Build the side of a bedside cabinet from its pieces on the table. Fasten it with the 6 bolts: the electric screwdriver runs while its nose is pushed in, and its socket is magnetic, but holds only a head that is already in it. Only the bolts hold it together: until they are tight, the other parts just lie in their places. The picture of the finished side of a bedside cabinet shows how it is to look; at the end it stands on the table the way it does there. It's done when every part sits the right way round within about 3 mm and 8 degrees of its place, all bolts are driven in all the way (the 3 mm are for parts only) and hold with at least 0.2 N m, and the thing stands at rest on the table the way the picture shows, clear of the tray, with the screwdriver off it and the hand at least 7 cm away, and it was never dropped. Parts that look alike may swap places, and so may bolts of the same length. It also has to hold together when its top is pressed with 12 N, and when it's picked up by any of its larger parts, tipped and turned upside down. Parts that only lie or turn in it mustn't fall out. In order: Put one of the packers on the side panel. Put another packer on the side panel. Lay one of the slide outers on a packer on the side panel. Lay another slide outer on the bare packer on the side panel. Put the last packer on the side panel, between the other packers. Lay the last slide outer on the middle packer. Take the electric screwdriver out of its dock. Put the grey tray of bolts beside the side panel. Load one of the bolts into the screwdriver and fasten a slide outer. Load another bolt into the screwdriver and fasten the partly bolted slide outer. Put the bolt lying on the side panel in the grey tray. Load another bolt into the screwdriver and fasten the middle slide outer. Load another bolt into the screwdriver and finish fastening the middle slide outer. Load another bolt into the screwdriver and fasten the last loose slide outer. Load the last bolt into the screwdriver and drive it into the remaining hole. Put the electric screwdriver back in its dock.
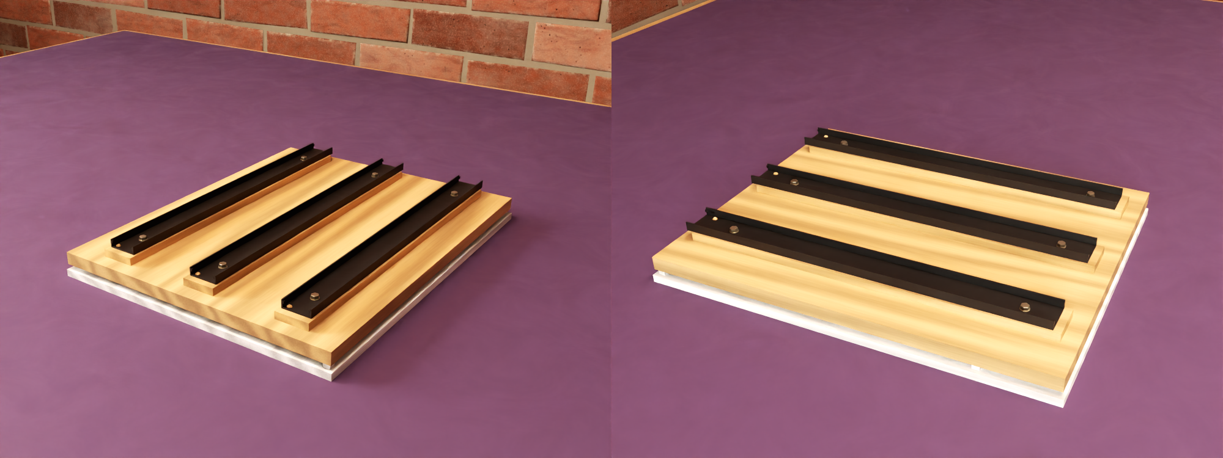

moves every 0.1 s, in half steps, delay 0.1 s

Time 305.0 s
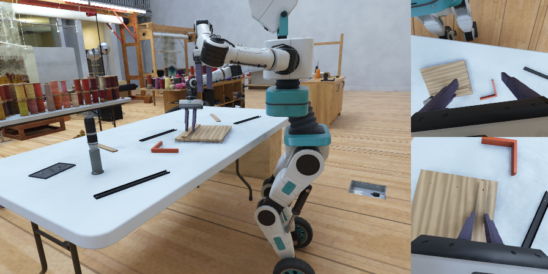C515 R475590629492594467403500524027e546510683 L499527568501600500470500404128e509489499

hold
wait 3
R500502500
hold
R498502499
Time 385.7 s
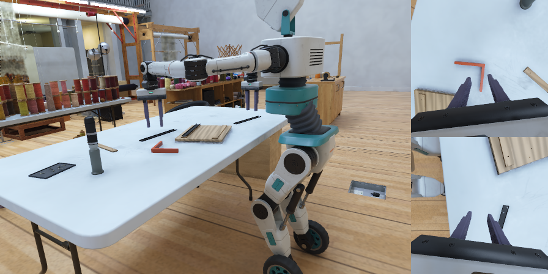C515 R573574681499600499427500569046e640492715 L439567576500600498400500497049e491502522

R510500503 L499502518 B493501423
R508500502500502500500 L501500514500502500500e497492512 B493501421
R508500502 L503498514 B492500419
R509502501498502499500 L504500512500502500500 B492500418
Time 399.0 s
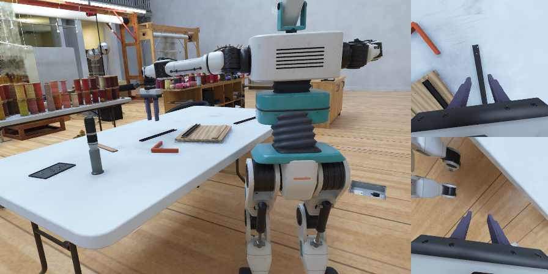C515 R627574621498600499498501600046e697494593 L424574637500600499420501560049e455502569

L500502500
L500500500500498500500
hold
hold
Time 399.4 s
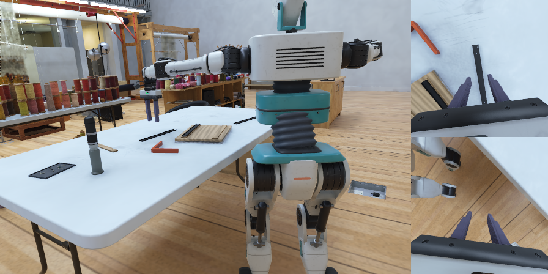C515 R627574621498600499498501600046e697494593 L424574637500600499419500559049e455503569

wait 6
L500502500500500500497
L500508500
L500518500502500501507
L500530500
L498540499
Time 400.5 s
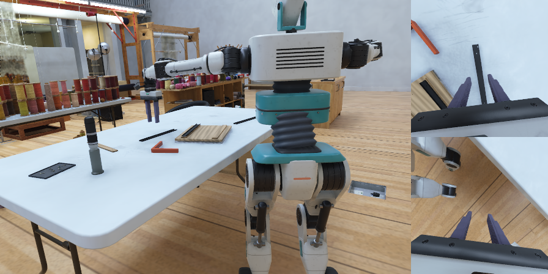C515 R627574621498600499498501600046e697494593 L425576637499600499419500559047e455503569

L500548500499500502500
L500550500
L500546500
L499542502502500501500
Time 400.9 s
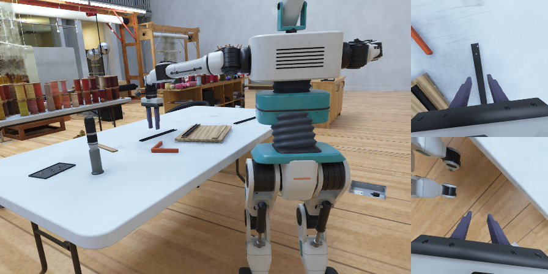C515 R627574621498600499498501600046e697494593 L424587637499600499419499559046e456506570

L499536502
L500528500
L500522500
L500516500
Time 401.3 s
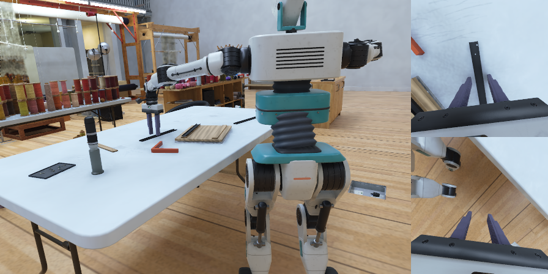C515 R627574621498600499498501600046e697494593 L424595637498600500419499559046e457509571

L500510500
L500506500
hold
hold
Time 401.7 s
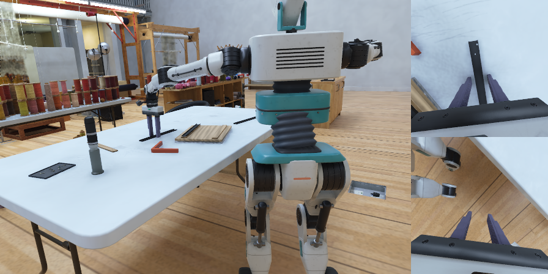C515 R627574621498600499498501600046e697494593 L424597637498600500419499559046e458510572

L500502500500500500466
hold
hold
hold
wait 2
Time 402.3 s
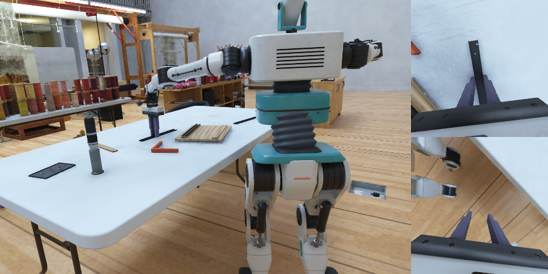C515 R627574621498600499498501600046e697494593 L425597637498600500419498559024e458510572

hold
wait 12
L498498499
L498492499
L502480501
